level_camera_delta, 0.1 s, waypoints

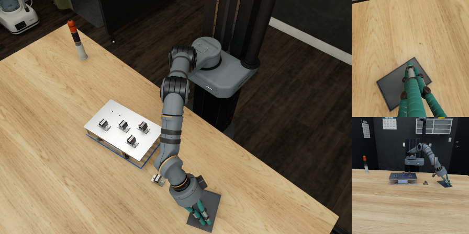R 110 1058 266, 45 81 -38, -24 -30 -92, 12. Base. Camera 1080, 0 83 56, 100 0 0

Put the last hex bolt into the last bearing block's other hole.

R499480500500500500498 B500501500
